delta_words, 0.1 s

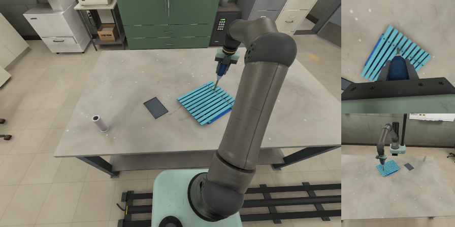R 294 491 644, 0 100 1, 96 0 -28, 33. Base. Camera 670, 0 82 57, 100 0 0

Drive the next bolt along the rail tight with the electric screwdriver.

R left 1 down 2 tipaway 0 close 10
